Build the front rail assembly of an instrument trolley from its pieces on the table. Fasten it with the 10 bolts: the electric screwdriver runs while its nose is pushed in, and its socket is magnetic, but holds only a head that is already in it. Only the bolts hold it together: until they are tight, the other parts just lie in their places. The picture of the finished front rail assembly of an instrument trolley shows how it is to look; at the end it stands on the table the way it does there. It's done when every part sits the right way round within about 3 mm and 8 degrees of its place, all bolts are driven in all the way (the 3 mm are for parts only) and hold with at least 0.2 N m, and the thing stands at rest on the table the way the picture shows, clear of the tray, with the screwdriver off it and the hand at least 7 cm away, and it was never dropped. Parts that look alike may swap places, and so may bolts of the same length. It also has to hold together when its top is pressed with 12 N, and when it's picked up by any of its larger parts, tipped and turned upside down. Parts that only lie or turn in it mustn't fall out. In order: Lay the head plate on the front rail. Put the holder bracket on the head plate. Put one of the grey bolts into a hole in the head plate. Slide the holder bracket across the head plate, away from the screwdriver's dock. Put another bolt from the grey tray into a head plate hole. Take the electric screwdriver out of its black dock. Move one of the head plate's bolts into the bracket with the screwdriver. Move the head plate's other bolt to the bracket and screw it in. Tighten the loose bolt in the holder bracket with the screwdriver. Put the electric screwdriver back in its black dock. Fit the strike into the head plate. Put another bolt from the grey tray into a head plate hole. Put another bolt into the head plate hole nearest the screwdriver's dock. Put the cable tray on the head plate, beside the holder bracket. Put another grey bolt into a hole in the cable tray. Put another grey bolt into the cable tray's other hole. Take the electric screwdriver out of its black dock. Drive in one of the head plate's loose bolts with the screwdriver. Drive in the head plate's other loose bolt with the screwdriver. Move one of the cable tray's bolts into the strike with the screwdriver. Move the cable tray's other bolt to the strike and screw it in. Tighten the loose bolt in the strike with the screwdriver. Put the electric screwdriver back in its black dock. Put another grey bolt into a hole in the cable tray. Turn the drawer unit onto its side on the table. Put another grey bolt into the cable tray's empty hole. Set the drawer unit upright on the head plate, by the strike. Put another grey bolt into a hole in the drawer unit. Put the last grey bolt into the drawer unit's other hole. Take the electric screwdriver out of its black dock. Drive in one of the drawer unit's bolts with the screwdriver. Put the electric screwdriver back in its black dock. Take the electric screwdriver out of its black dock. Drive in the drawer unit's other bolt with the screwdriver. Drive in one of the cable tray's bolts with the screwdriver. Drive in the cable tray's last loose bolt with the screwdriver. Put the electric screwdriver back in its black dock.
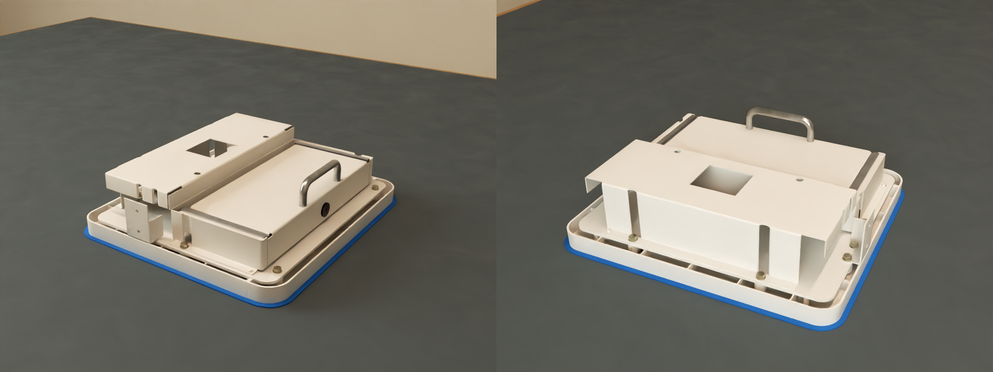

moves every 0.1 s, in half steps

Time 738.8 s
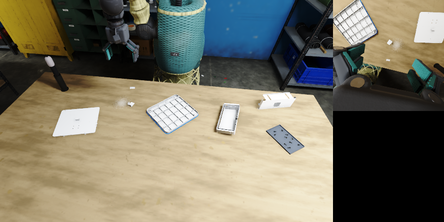C547 R454611431500600500401500513112e440510543

hold
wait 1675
R500500500500500500496
R494506498500496500500
R484514495500488500492
R471526489500478498500
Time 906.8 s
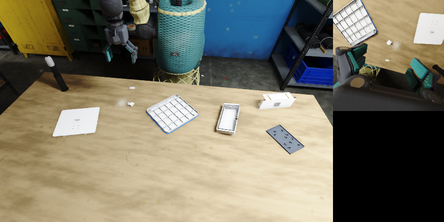C547 R452612431500600500400500509101e438511542

R459538482500470498492
R451542478500466498500
R449542478500464500494
R451540480500464500500
R453540480500464500493
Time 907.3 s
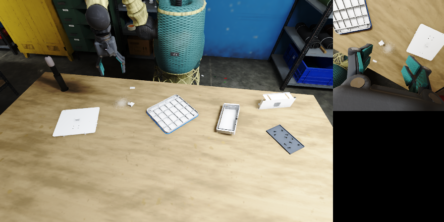C547 R440623425501600501403502477086e421518534

R453540480500464498500
R451540480500464498495
R451538482498464500500
R453536486498464500494e443538485
R455534486500464500500
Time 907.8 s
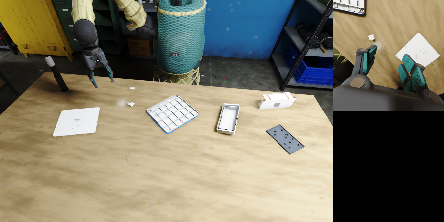C547 R426634420502600502416503445064e405528528

R455536482500464500494
R457538478498464500500
R457536480498466500495
R457536482500466500500
R457538482500464500494
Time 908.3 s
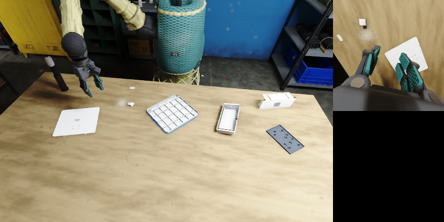C547 R414644415503600503439504421052e393539522

R455542480500464500500
R453540480498464500497e457546484
R453540480498464502500
R453538480498464502500
R455538480498464502500
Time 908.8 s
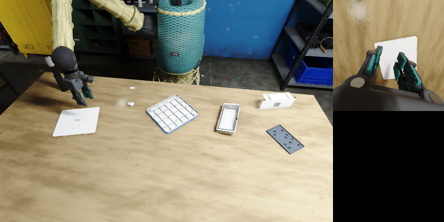C547 R401655409502600503470503405041e383551517

R453540478496464500500
R451542478496464500500
R449540476498464502503
R455540478498466502500
R463546482498470502495e474544489
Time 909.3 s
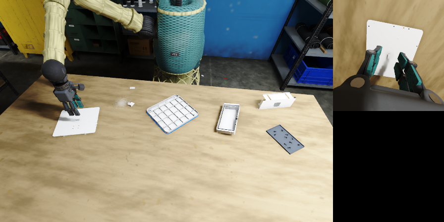C547 R388667403501600502504502400044e375563513

R472546491498480502500
R488540497
R500522500
R504508500498500500500
hold
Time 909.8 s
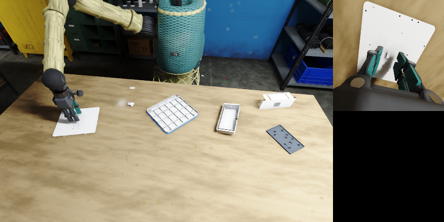C547 R385675401500600500513500401040e373568511

hold
hold
hold
hold
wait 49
R502500502500500500482
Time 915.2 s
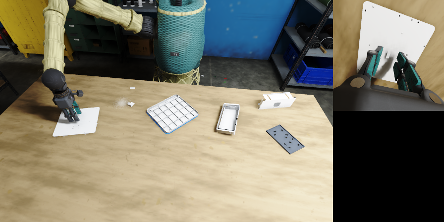C547 R385675401500600500513500401040e372569511

R504506502
R504514502500502500483
R502522502
R500524502
R500518500
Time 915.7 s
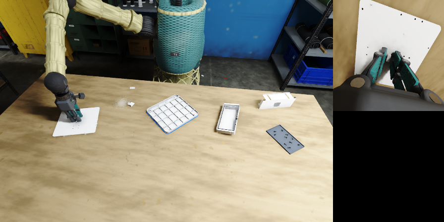C547 R385680402501600500512500401020e372570510

R502510500
R502504500
R502502500
R500500500500500502480
hold
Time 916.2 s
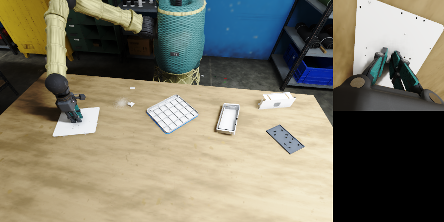C547 R385681402500600500512500401008e373570509

R502498500
hold
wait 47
R502494500
R502480500
R514466501500498500500
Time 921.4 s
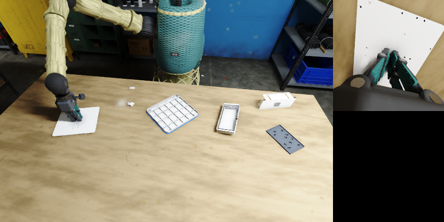C547 R385680402500600500512500401008e373569509

R540454504498494500500
R570458505498490500500e512478507
R590466504498486500500
R600474503500486498500
R604478503500486498500
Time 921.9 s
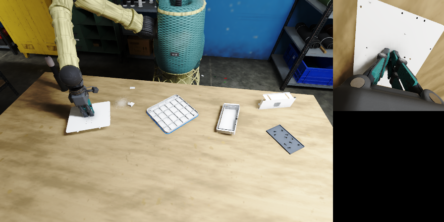C547 R406672403500600500523499403008e378563509

R604486503498486498500
R602492505498486498500e531484477
R600494505500488498500
R600494507500488500500
R602494507500488500500e539484472
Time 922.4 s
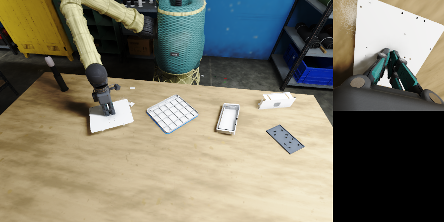C547 R434671404500600499535499406008e388557503

R604494505500488500500
R602494505500490498500
R602494507500490498500
R602494509500490500500e548490468
R602496507500492500500
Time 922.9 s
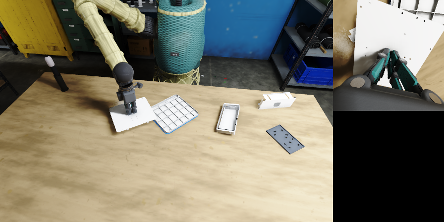C547 R461671406500600499544499410008e401553494

R600498505500492500500
R600498501500490500500
R602498501500490500500
R600500505500492500500e558500465
R598500507500492500500
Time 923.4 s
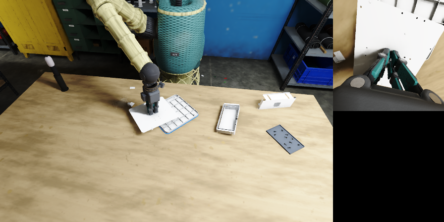C547 R489672407500600500551500414008e418551484

R596496508500490498500
R596492506500490498500
R600490505500490500500
R598492505500490500500
R588500504500492500500
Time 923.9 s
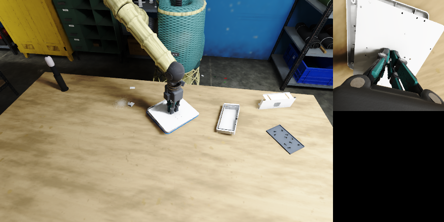C547 R515672409500600500559500419008e437550477

R568508503500494500500
R536516502e525514481
R512516501
hold
R500498502
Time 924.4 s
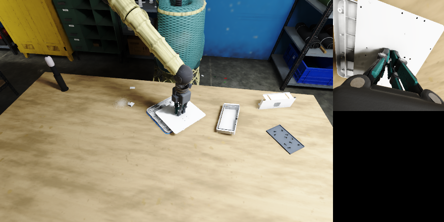C547 R522676409500600500560500420008e444552473

hold
hold
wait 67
R498494502
R490494510
R477494517
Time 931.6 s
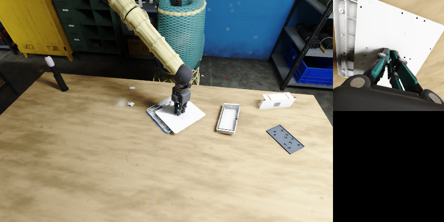C547 R521676410499600500560500420008e443552473

R467494524
R461492530502500502500
R463494528
R469500523
R481506513500500502500
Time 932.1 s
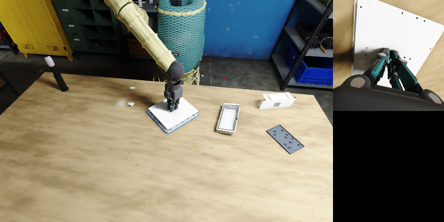C547 R512676417499600500560501420008e436549478

R494510504
R502508500
R502504500
R500500502498500500500
hold
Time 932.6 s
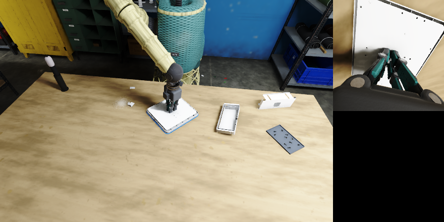C547 R511679417498600500560501420008e437549478

R504496502
hold
R502498500502500498500
R500498500502500496500
R500500500
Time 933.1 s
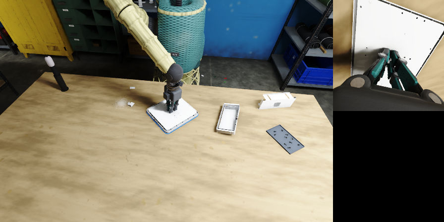C547 R512679417499600501560501420008e436550477

R500502502
hold
R500500500
hold
hold
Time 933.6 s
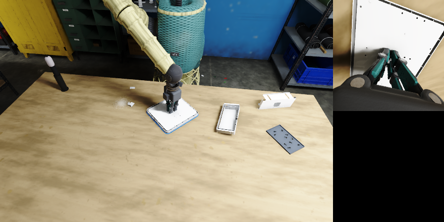C547 R512680418500600501560501420008e436550477

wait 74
R500496500
R500492500
R502488500
R502484500
R502488502
hold
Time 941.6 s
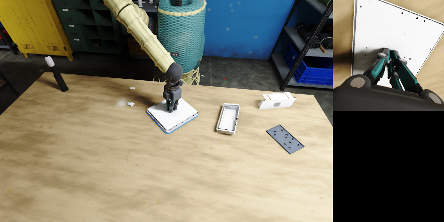C547 R512678418499600501560501420008e436549478

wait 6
R500496500
R498496500498500502500
R496498498496500504500
R496500498
R498500500
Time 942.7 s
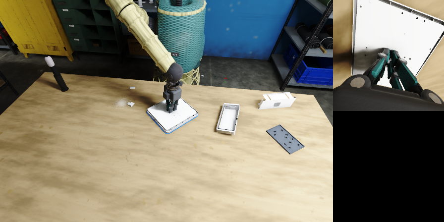C547 R511679417497600499560501420008e438548478

hold
R502496502
R504494504
hold
R502496500502500496500
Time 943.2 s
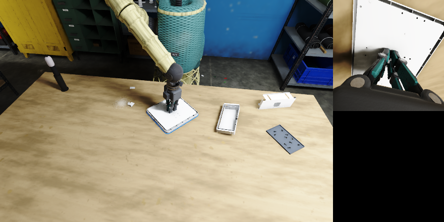C547 R511679418498600499560500420008e438548478

R502498500
R500502500
R500500502
R500498502
R498498500
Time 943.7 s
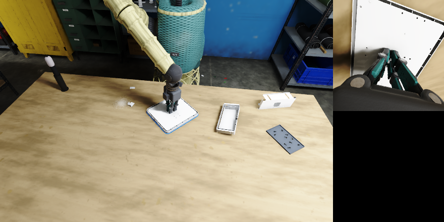C547 R511680418499600500560500420008e436549477

hold
hold
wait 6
R500500500e494506496
R500502502
R500504502
